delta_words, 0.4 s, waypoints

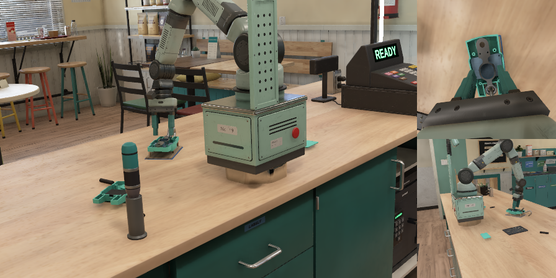R -188 474 1914, -3 97 -22, -98 1 20, 48. Camera 552, -1 26 97, 100 5 0

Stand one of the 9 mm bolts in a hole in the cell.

R right 67 up 40 away 30 tipaway 0 close 21
